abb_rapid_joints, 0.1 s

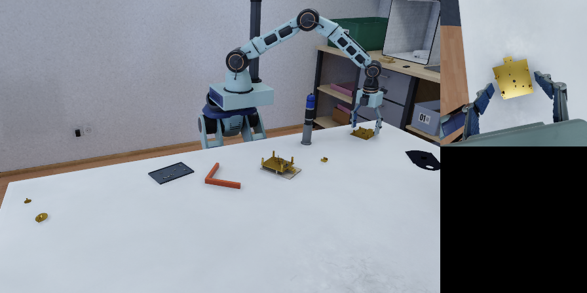R joints -52 53 -3 76 8 49 118, 407 484 33, -2 7 -100, 95 30 0, 104. Torso joints 305. Base. Camera 1585 -678 663, -85 31 -43, 35 94 -1
MoveAbsJ [-52.4,53.3,-3.1,76.1,7.9,48.5,117.8], vmax, fine, tool0;
g_MoveTo 104.3;
Set_torso [304.8];
Set_base [0.0,0.0,0.0];

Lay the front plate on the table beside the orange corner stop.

MoveAbsJ [-52.4,54.4,-3.1,75.8,8.0,47.7,117.7], vmax, fine, tool0;
